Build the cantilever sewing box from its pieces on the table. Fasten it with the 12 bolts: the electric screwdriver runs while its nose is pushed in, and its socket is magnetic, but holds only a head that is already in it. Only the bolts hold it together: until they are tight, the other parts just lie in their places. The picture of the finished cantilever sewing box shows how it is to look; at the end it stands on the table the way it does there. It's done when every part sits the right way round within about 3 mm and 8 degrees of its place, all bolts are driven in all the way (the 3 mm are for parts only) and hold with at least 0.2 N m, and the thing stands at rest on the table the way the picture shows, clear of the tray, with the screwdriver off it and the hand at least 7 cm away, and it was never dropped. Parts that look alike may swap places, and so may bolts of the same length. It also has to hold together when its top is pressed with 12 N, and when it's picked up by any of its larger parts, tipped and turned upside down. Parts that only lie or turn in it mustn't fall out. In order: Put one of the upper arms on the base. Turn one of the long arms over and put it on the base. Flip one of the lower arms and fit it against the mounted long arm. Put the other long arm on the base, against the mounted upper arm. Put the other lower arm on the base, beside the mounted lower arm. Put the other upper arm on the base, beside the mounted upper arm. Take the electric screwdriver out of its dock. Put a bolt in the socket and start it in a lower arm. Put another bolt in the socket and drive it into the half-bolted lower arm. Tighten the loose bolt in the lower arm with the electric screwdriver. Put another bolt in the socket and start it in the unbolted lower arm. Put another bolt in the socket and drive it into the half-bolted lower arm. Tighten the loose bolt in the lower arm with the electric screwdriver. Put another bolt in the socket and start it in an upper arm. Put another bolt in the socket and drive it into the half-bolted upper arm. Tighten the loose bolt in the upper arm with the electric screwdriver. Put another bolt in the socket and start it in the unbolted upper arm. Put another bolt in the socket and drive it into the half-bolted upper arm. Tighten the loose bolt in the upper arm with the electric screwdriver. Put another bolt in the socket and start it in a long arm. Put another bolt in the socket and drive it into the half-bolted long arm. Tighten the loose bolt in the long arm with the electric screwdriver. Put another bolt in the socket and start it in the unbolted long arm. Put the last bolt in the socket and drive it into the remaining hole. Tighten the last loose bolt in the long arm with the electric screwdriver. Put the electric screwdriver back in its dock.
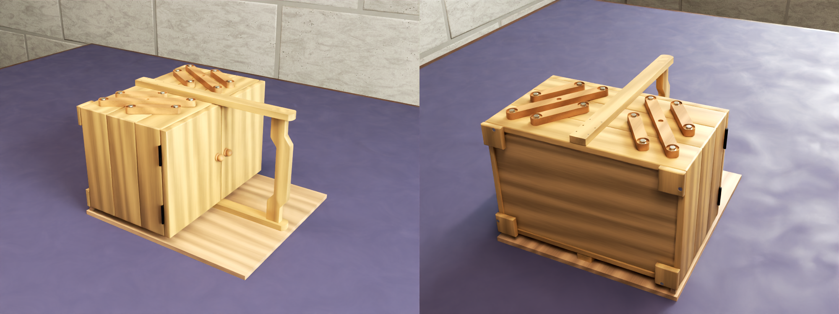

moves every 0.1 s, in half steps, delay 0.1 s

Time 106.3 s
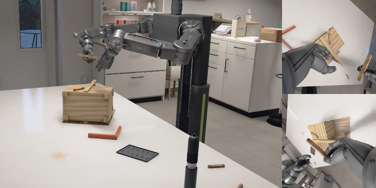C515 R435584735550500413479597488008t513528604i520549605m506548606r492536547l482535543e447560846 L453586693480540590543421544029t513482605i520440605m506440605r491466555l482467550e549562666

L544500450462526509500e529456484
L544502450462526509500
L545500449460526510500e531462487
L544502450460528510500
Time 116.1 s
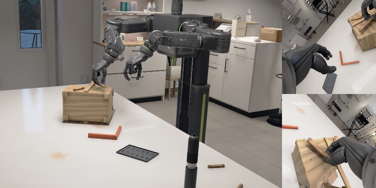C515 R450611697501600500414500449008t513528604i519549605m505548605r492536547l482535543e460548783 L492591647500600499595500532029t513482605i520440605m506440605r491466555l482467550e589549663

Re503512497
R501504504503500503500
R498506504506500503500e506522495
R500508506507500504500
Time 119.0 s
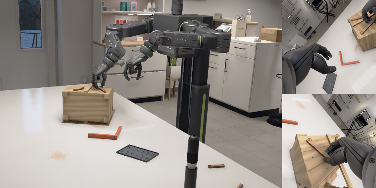C515 R450616697497600505415500448008t512528604i519549605m505548605r492536547l482535543e461556782 L492591647500600499595500532029t513482605i520440605m506440605r491466555l482467550e589549663

hold
Ri499495499
Rt500506499i500498500m500497499
Rt500499500i500500499m500501500
Ri500501500
Rt500499500i500502500m500502500
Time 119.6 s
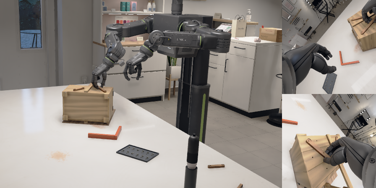C515 R450616697497600505415500448011t512526605i520550605m505550606r492536547l482535543e461556782 L492591647500600499595500532029t513482605i520440605m506440605r491466555l482467550e589549663

Rt500498500i500503500m500502500
hold
Ri500501500
Rm500502500r500499503l500499502
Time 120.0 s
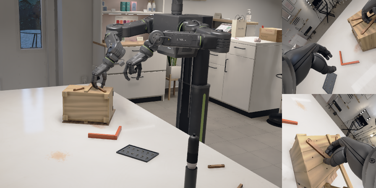C515 R450616697497600505415500448014t512525605i520553605m505551606r491536547l482536543e461556782 L492591647500600499595500532029t513482605i520440605m506440605r491466555l482467550e589549663

hold
Rl500499502
hold
Rt501500500
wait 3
R503496503
R503492503e501508499
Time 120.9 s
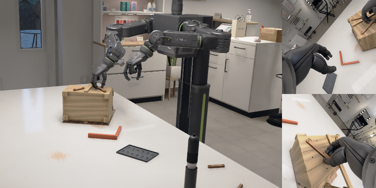C515 R450616697497600505415500448015t513525605i520552605m505553606r491535550l482534545e461556782 L492591647500600499595500532029t513482605i520440605m506440605r491466555l482467550e589549663

R501484504l500500501
R501478504r500499503l500499503
R495466515i500501501r500499504l500499503
R487456527r500499504l500499503e481470521
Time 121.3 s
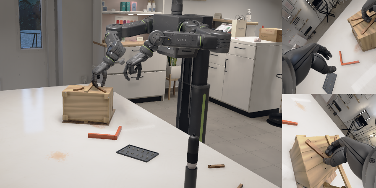C515 R450613698497600505415500448015t513525605i520553605m505553606r492534552l482533548e461556783 L492591647500600500595500532029t513482605i520440605m506440605r491466555l482467550e589549663

R479452536i500501500e475456529
R478458540r500500502e474448530 Le497500500
R484472532l500500501
R490484521
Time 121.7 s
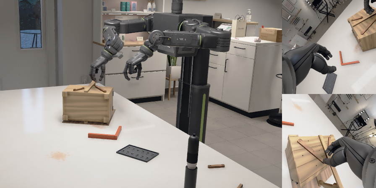C515 R446607703497600505415500448016t513525605i520554605m505553606r492534555l482533549e456548788 L492592647500600499595500532029t513482605i520440605m506440605r491466555l482467550e589549664

hold
hold
hold
hold
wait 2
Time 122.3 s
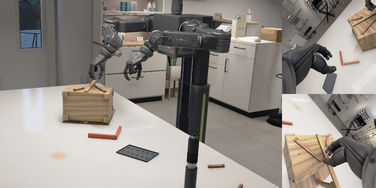C515 R446606704497600505415500448016t513525605i520554605m505553606r492534556l482533550e456547789 L492591647500600499595500532029t513482605i520440605m506440605r491466555l482467550e589549664

hold
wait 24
B500492500
B500478500
B500463500
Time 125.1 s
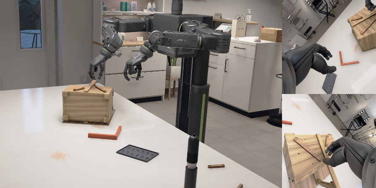C515 R445606706497600506415500448016t513525605i520554605m505553606r492534556l482533550e454547793 L491592649500600500595500532029t513482605i520440605m506440605r491466555l482467550e587549667

R495498515 B499452500
B499446500
B500446500
B500451500
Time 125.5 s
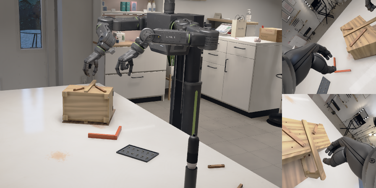C515 R433605728497600505414500448016t513525605i520554605m505553606r492534556l482533550e443547812 L480591671500600499595500532029t513482605i520440605m506440605r491466555l482467550e577549686

B500462500
B500477500
hold
hold
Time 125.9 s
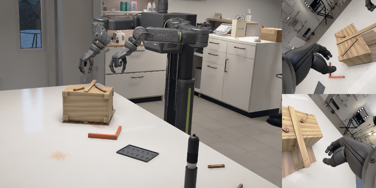C515 R428606738498600505415500448016t513525605i520554605m505553606r492534556l482533550e438547822 L474591681500600499595500532029t513482605i520440605m506440605r491466555l482467550e572549696

hold
hold
hold
hold
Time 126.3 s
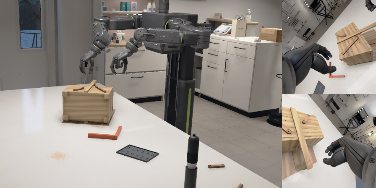C515 R428606737497600505415500448016t513525605i520554605m505553606r492534556l482533550e438547821 L475592679500600500595500532029t513482605i520440605m506440605r491466555l482467550e572549696

hold
hold
hold
hold
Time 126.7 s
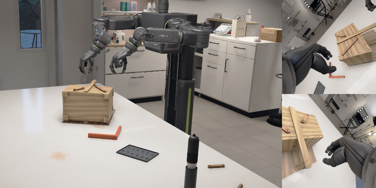C515 R428606737497600505415500448016t513525605i520554605m505553606r492534556l482533550e438547821 L475592679500600500595500532029t513482605i520440605m506440605r491466555l482467550e572549696

hold
hold
hold
hold
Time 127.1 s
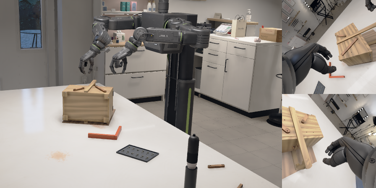C515 R428606737497600505415500448016t513525605i520554605m505553606r492534556l482533550e438547822 L475591679500600499595500532029t513482605i520440605m506440605r491466555l482467550e572549696

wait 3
R498498507 L501500507
R497496517e493492510 L498502516500502500500
R489494532e485478525 L493508531500504500500
R480490557499498499500e473470547 L486518555500508500500
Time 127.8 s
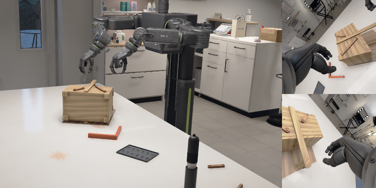C515 R428606739497600505415500448016t513525605i520554605m505553606r492534556l482533550e437546823 L474592681500600500595500531029t513482605i520440605m506440605r491466555l482467550e572550696

R468488583 L479526577500510500500
R459488605499496499500 L473536600500514500500
R454484618499496499500 L470540614500516500500
R451484623499496499500 L470542619500516500500
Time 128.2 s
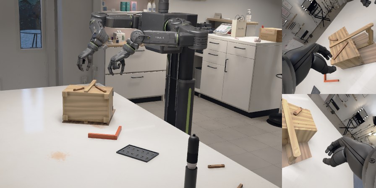C515 R422604753497600504416500446016t513525605i520554605m505553606r492534556l482533550e430542838 L470598695500600499597500525029t513482605i520440605m506440605r491466555l482467550e568551695

R451484626499496499500 L470542619500516500500
R451484626 L471542621500516500500
R451484626501496499500 L471542621501516501500
R451482626501496499500e501490629 L471544621501518501500
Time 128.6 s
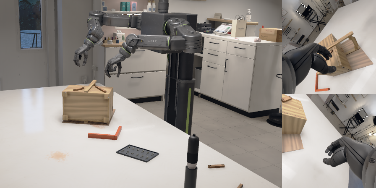C515 R413601773498600503417500445016t513525605i520554605m505553606r492534556l482533550e426541859 L465605714500600499599500516029t513482605i520440605m506440605r491466555l482467550e560556695

R451482626500496497500 L470544622500518500500e426538504
R451482626499496499500 L468544621500518500500
R451480626499496499500 L467542619500516500500
R451484626499496499500 L468546621501516501500
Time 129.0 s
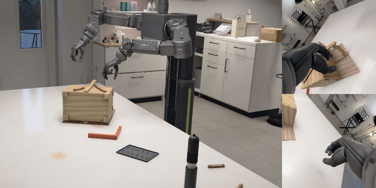C515 R405598793498600502418500443016t513525605i520554605m505553606r492534556l482533550e428539881 L460612734500600499600500506029t513482605i520440605m506440605r491466555l482467550e548563696

R453482625499496499500 L470546619501516501500
R454482623499496499500 L471544621501516501500
R454482623499496499500 L471544621500518500500e411548540
R451482623500496500500 L470542619500518500500
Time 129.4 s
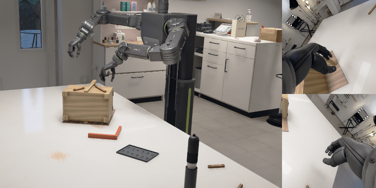C515 R397596813499600501420500441016t513525605i520554605m505553606r492534556l482533550e435541900 L455620753500600499600500497029t513482605i520440605m506440605r491466555l482467550e534572701

R450482622500496500500 L470542619500518500500
R450482622500496500500 L470544619501516501500
R453482619499496499500 L470546619501516501500
R459484611499496499500 L473544620501516501500e424542571
